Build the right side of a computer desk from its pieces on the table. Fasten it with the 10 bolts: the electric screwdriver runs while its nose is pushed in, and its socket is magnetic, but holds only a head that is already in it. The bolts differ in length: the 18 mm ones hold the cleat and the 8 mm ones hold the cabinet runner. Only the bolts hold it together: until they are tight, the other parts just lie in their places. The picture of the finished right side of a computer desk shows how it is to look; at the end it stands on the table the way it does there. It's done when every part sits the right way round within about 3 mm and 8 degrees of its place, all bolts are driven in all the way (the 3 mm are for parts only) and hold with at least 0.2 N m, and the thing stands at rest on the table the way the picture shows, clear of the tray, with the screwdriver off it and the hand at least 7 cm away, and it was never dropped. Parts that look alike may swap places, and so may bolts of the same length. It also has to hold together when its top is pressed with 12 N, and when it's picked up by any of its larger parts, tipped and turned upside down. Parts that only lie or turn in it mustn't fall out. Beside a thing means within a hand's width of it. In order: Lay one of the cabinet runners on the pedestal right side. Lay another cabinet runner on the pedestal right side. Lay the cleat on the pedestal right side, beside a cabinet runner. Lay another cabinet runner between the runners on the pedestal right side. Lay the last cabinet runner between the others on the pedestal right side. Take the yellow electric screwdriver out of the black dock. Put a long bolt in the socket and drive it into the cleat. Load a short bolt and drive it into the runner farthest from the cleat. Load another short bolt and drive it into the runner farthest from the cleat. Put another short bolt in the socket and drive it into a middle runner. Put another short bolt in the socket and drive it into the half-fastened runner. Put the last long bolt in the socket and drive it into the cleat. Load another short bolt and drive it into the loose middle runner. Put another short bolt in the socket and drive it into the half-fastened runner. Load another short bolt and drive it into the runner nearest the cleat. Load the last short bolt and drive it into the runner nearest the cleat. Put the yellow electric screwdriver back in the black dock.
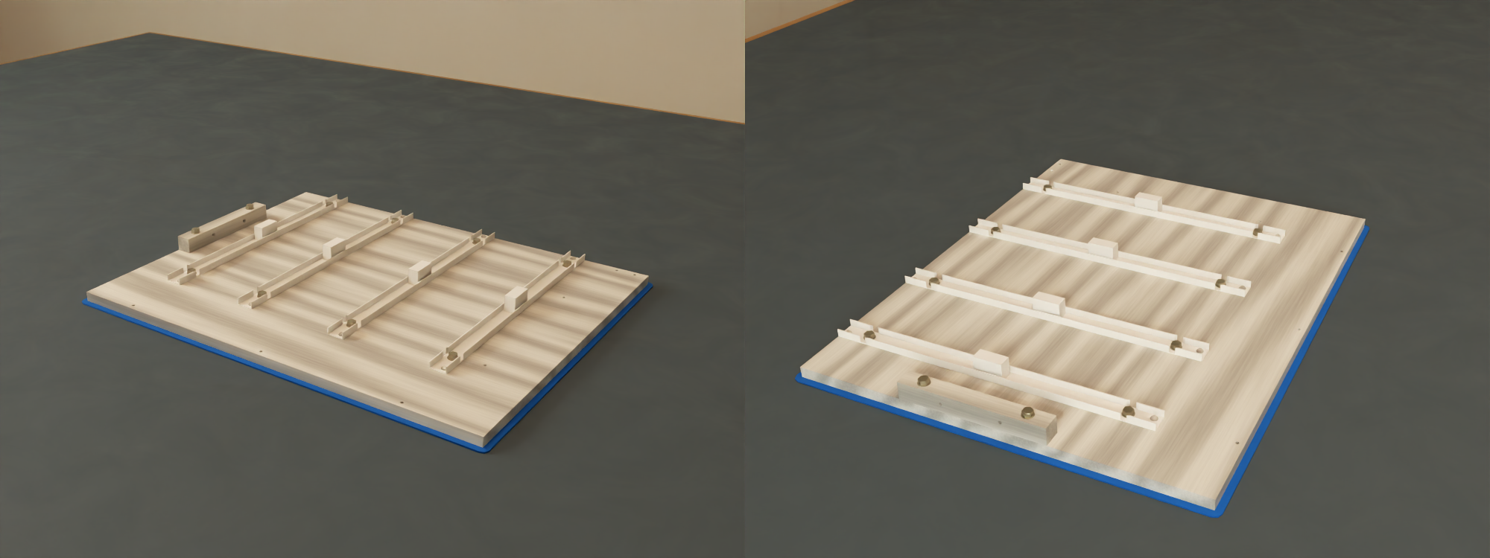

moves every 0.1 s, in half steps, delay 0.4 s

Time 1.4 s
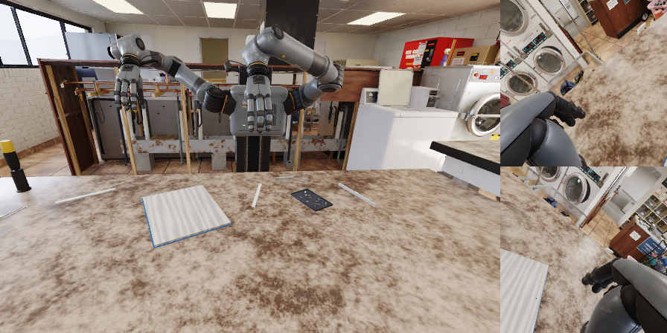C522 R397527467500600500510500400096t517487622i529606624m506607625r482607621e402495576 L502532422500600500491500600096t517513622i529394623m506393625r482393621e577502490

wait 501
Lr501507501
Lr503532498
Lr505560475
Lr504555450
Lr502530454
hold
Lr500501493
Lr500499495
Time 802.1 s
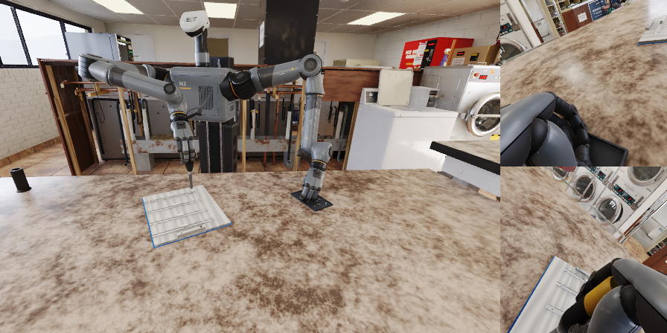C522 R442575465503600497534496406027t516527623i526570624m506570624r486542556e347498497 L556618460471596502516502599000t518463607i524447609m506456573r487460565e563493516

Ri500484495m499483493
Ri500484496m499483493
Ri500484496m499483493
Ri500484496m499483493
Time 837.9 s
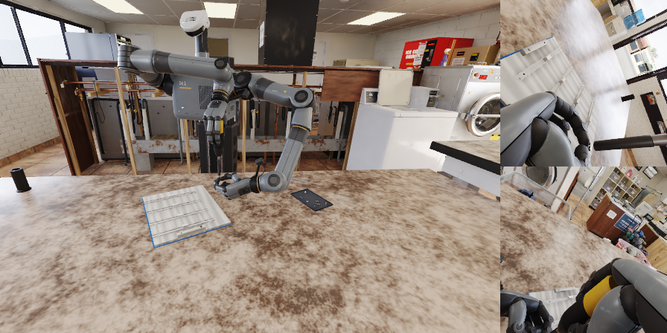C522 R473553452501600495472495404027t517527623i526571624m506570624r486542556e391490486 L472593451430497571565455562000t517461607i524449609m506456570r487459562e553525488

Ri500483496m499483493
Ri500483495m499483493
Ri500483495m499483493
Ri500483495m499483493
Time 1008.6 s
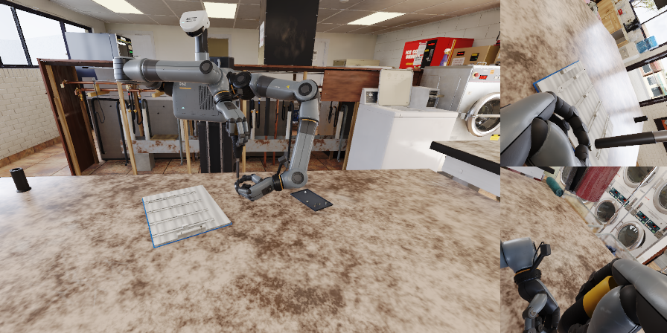C522 R490554448504600498552496415027t517527623i526570625m506570624r486542556e387500484 L490594447418500557550455574000t517461607i524450609m506456570r487459562e557517493

R499500497i500484496m499483493
R502498501500494500500i500484496m499483493
R502498505500488500500i500484496m499483493
R496498503500486500500i500483495m499483493
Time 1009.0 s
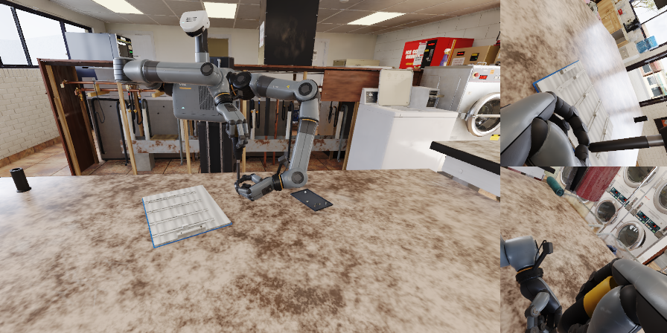C522 R490556448505600498552496415027t517527623i526570624m506570624r486542556e387500484 L490594447417500557550455574000t517461607i524450609m506456570r487459562e557517493

R494498499500488500500t505533487i500483495m499483493
R496498498500492500500i500483495m499483493 L500498500
R504498497500494500500i500483495m499483493
R504500502500498500500i500483495m499483493
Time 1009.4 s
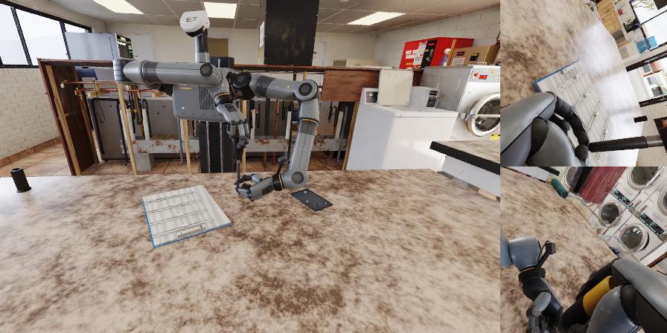C522 R490556448504600498557496418027t517527623i526570625m506570624r486542556e386501484 L490594447418500557550455574000t517461607i524450609m506456570r487459562e557517493

R502500505500502500500t504533487i500483495m499483493
R496498503498506499500i500483495m499483493 L499500502
R495498497498510499500i500483495m499483493
R499498497500514500500i500483495m499483493
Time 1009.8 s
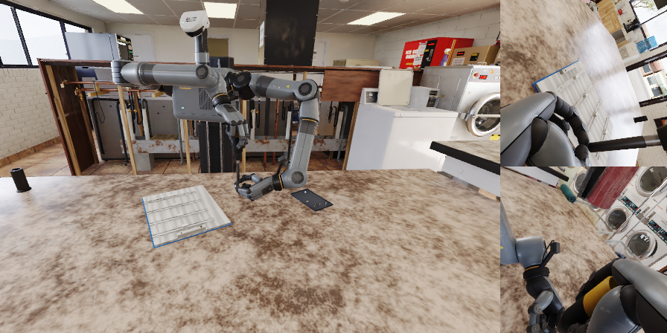C522 R490556448504600499562496421027t517527623i526570624m506570624r486542556e385502484 L490594447418500557550455574000t517461607i524450609m506456570r487459562e557517493

R504496500500516500500i500483495m499483493 Li500502499
R503496504500516500500i500483495m499483493
R499496506500516500500i500483495m499483493
R496498503500514500500i500483495m499483493
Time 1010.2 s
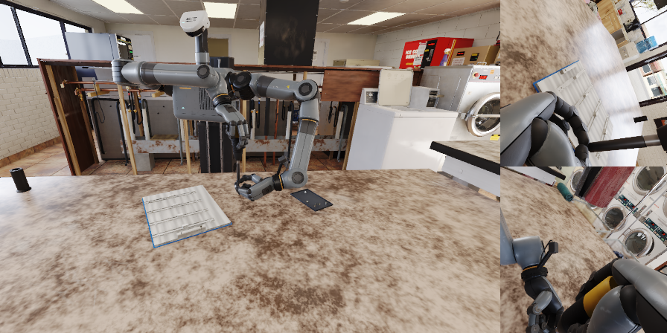C522 R489556448505600498557496418027t517527623i526570624m506570624r486542556e386501484 L490594447418500557550455574000t517461607i524449609m506456570r487459562e557517493

R497498496500512500500i500483495m499483493
R502498496500510500500i500483495m499483493
R506498501i500483496m499483493e509504500
R502498505i500483495m499483493
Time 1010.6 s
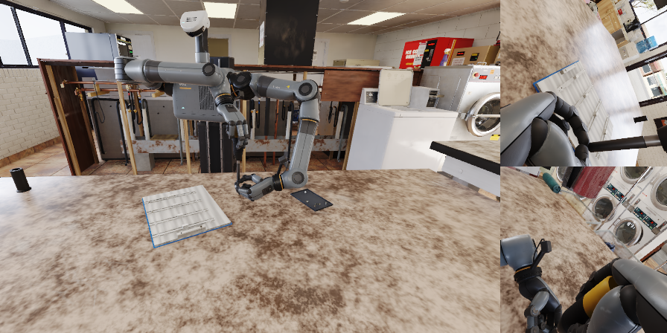C522 R490556448504600498547496412027t517527623i526570624m506570624r486542556e388499484 L490594447418500557550455574000t517461607i524450609m506456570r487459562e557517493

R494498504498498499500i500483495m499483493
R494498499498494499500i500483495m499483493
R497500496500490500500i500483495m499483493
R501500498500486500500i500483495m499483493
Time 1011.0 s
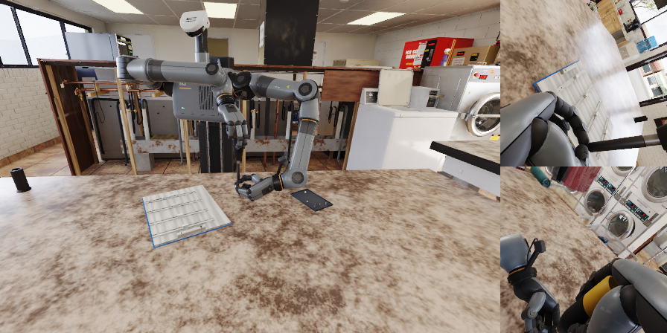C522 R491556448504600498542497409027t517527623i526570625m506570624r486542556e390500484 L490594447418500557550455574000t517461607i524450609m506456570r487459562e557517493

R501500503500486500500i500483495m499483493
R500498504500490500500i500483495m499483493
R499498502i500483495m499483493
R497496501i500483495m499483493
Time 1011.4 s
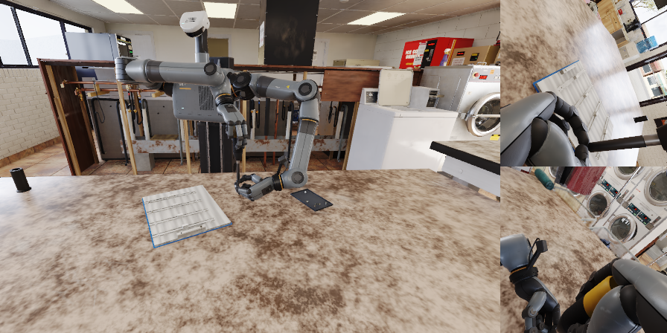C522 R490556448504600498547496412027t517527623i526570625m506570624r486542556e388500484 L490594447418500557550455574000t517461607i524450609m506456570r487459562e557517493

R497492501i500483495m499483493
R500490500i500483495m499483493
R502486501i500483495m499483493
R502482501i500483495m499483493
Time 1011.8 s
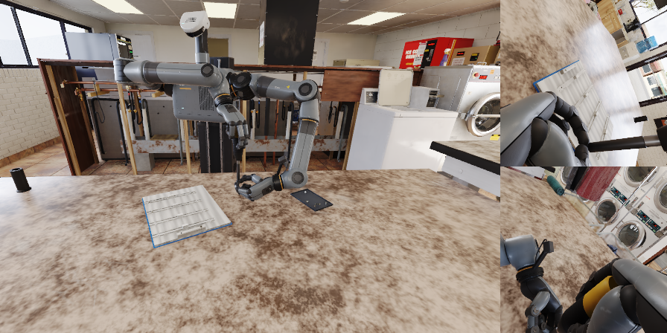C522 R490556448504600498552496415027t517527623i526570625m506570624r486542556e387501484 L490594447418500557550455574000t517461607i524450609m506456570r487459562e557517493

R501480498i500483495m499483493 Li500502499
R498486495i500483495m499483493 Li500501499
R498492495i500483495m499483493
Ri500484495m499483493
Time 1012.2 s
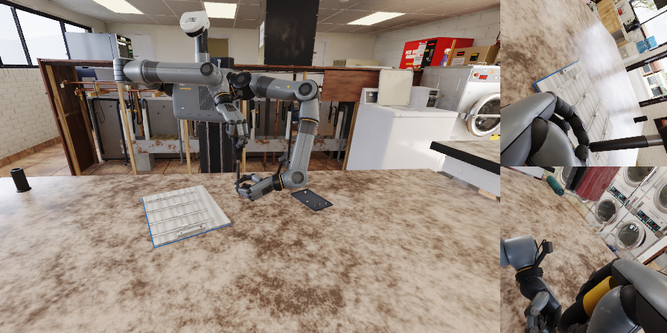C522 R490554448504600498552496415027t517527623i526570625m506570624r486542556e387500484 L490594447418500557550455574000t517461607i524450609m506456570r487459562e557517493

Ri500484495m499483493
Ri500484495m499483493
Ri500483496m499483493
Ri500483496m499483493
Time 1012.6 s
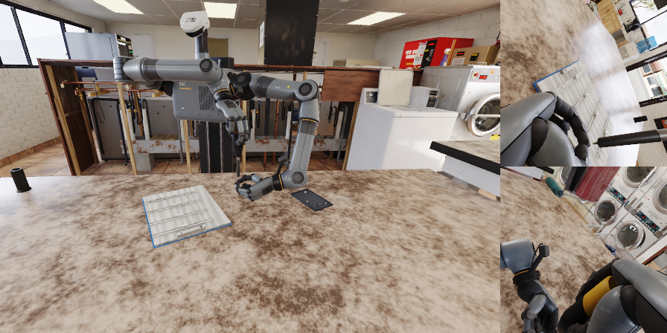C522 R490552447504600498552496415027t517527623i526570625m506570624r486542556e387499484 L490594447418500557550455574000t518460607i524451608m506456570r487459562e557517493

Ri500483496m499483493
Rt503533487i500483495m499483493
Ri500483495m499483493
Ri500483495m499483493
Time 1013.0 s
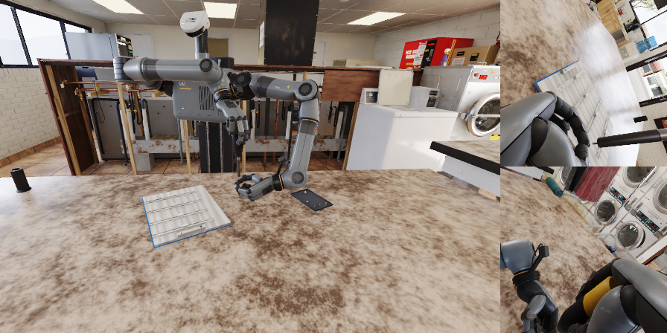C522 R490552447504600498552496415027t517527623i526570625m506570624r486542556e387499484 L490594447418500557550455574000t518460607i524451608m506456570r487459562e557517493

Rt504533487i500484495m499483493
Ri500484495m499483493
Ri500484495m499483493
Ri500484496m499483493
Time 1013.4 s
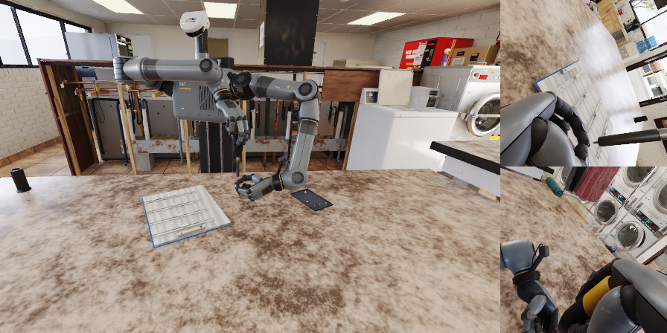C522 R490552447504600498552496415027t517527623i526570625m506570624r486542556e387499484 L490594447418500557550455574000t518460607i524451608m506456570r487459562e557517493

Ri500484496m499483493
Ri500484496m499483493
Ri500483495m499483493
Rt505533487i500483495m499483493
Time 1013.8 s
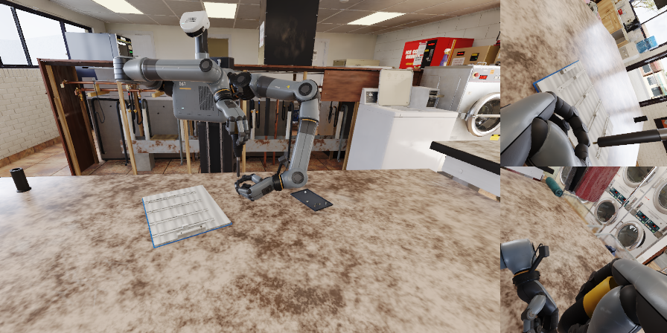C522 R490552447504600498552496415027t516527623i526570624m506570624r486542556e387499484 L490594447418500557550455574000t518460607i524451608m506456570r487459562e557517493

Ri500484495m499483493
Ri500484495m499483493
Ri500484496m499483493
Ri500484496m499483493
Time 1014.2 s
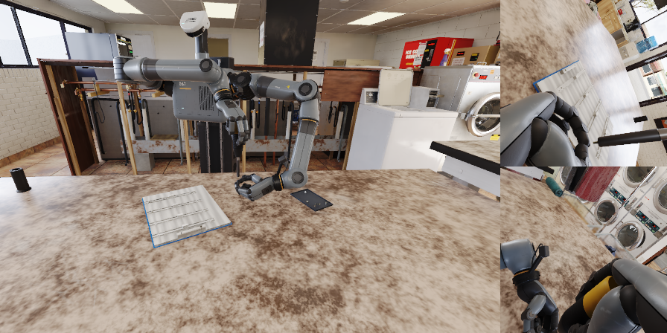C522 R490552447504600498552496415027t516527623i526570625m506570624r486542556e387499484 L490594447418500557550455574000t518460607i524451608m506456570r487459562e557517493

Ri500484496m499483493
Ri500483495m499483493
Ri500483495m499483493
Ri500483495m499483493
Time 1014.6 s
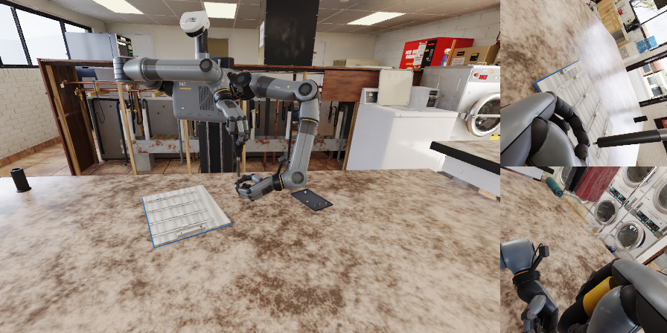C522 R490552447504600498552496415027t517527623i526570625m506570624r486542556e387499484 L490594447418500557550455574000t518460607i524451608m506456570r487459562e557517493

Ri500483496m499483493
Ri500483496m499483493
Ri500483495m499483493
Ri500483495m499483493
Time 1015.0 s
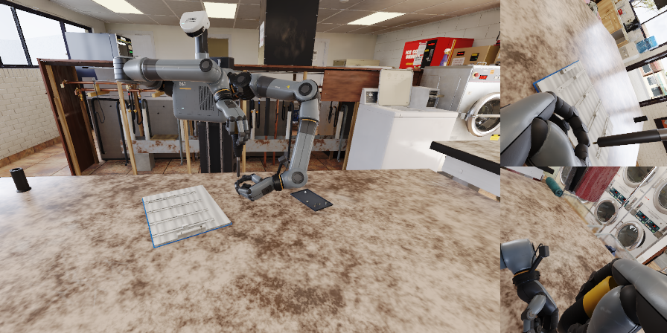C522 R490552447504600498552496415027t517527623i526570624m506570624r486542556e387499484 L490594447418500557550455574000t518460607i524451608m506456570r487459562e557517493

Ri500483495m499483493
Ri500484495m499483493
Ri500484495m499483493
Ri500484495m499483493
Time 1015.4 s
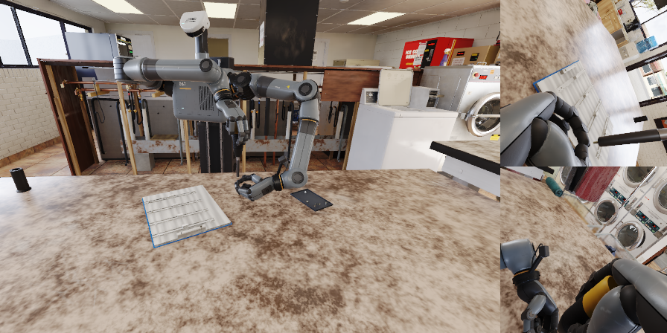C522 R490552447504600498552496415027t517527623i526570625m506570624r486542556e387499484 L490594447418500557550455574000t518460607i524451608m506456570r487459562e557517493

Rt504533487i500484496m499483493
Ri500484496m499483493
Ri500484496m499483493
Ri500483495m499483493
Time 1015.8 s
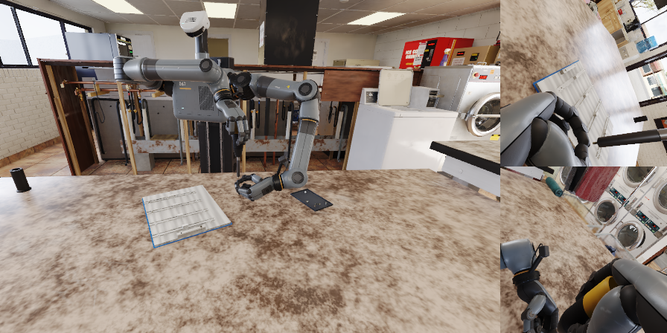C522 R490552447504600498552496415027t517527623i526570624m506570624r486542556e387499484 L490594447418500557550455574000t518460607i524451608m506456570r487459562e557517493

Ri500483495m499483493
Ri500483495m499483493
Ri500483495m499483493
Ri500483496m499483493
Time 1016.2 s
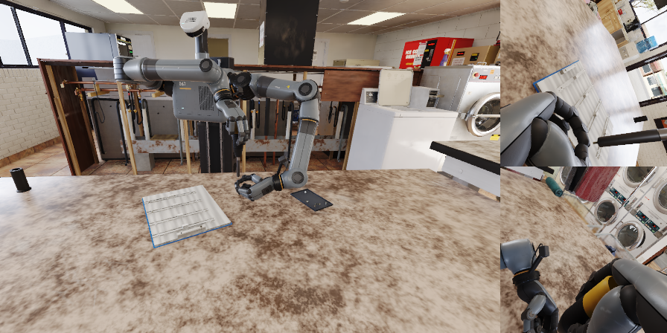C522 R490552447504600498552496415027t517527623i526570625m506570624r486542556e387499484 L490594447418500557550455574000t518460607i524451608m506456570r487459562e557517493

Ri500483496m499483493
Ri500483495m499483493
Ri500483495m499483493
Ri500483495m499483493
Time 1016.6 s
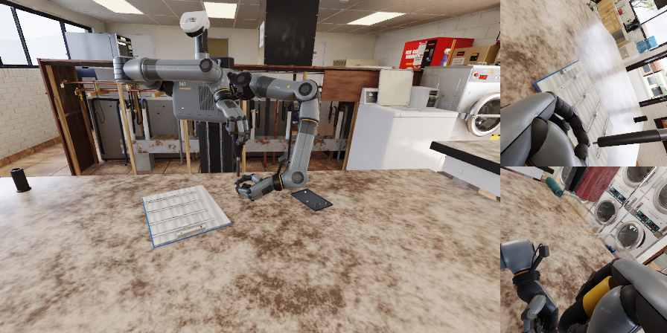C522 R490552447504600498552496415027t517527623i526570625m506570624r486542556e387499484 L490594447418500557550455574000t518460607i524451608m506456570r487459562e557517493

Ri500484495m499483493
Ri500484495m499483493
Ri500484495m499483493
Ri500484496m499483493
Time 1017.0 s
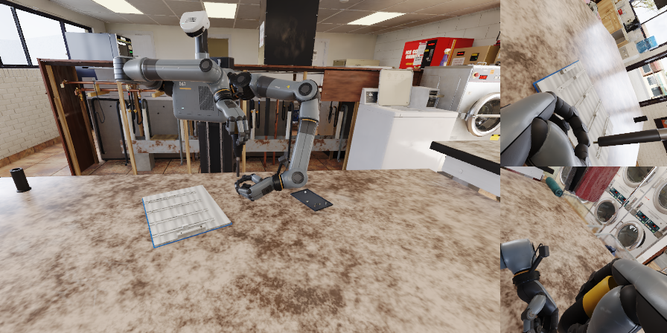C522 R490552447504600498552496415027t517527623i526570625m506570624r486542556e387499484 L490594447418500557550455574000t518460607i524451608m506456570r487459562e557517493

Ri500484496m499483493
Ri500484496m499483493
Ri500483495m499483493
Ri500483495m499483493
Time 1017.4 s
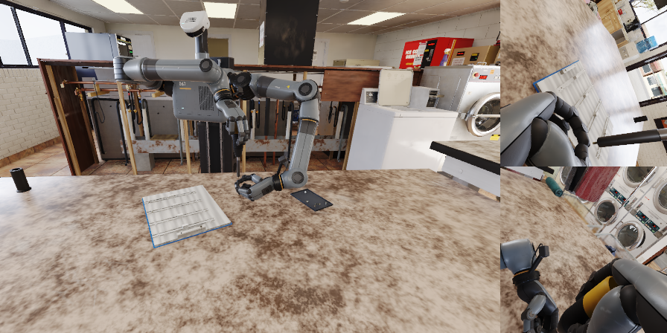C522 R490552447504600498552496415027t517527623i526570624m506570624r486542556e387499484 L490594447418500557550455574000t518460607i524451608m506456570r487459562e557517493

Ri500483495m499483493
Ri500483495m499483493
Ri500483495m499483493
Ri500483495m499483493
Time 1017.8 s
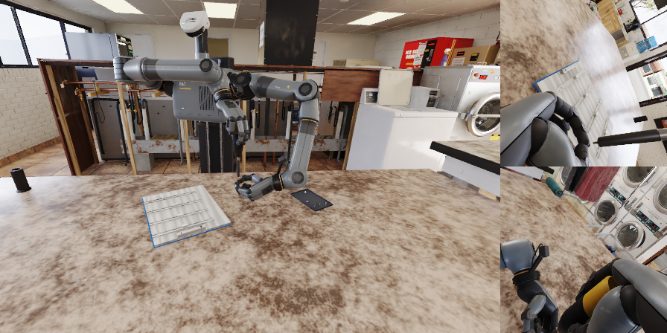C522 R490552447504600498552496415027t517527623i526570625m506570624r486542556e387499484 L490594447418500557550455574000t518460607i524451608m506456570r487459562e557517493

Ri500484496m499483493
Ri500484496m499483493
Ri500483495m499483493
Ri500483495m499483493
Ri500483495m499483493
Ri500483495m499483493
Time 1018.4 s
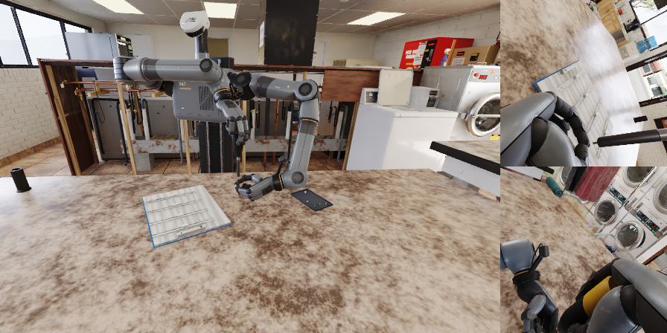C522 R490552447504600498552496415027t517527623i526570625m506570624r486542556e387499484 L490594447418500557550455574000t518460607i524451608m506456570r487459562e557517493

Ri500483495m499483493
Ri500484496m499483493
Rt503533487i500484496m499483493
Ri500483495m499483493
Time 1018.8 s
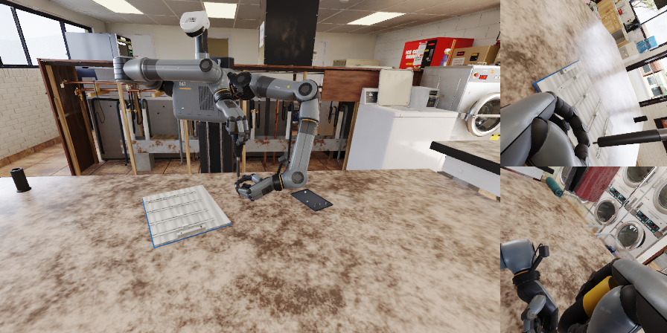C522 R490552447504600498552496415027t517527623i526570625m506570624r486542556e387499484 L490594447418500557550455574000t518460607i524451608m506456570r487459562e557517493

Ri500483495m499483493
Rt504533487i500483495m499483493
Ri500484496m499483493
Ri500484496m499483493
Ri500484496m499483493
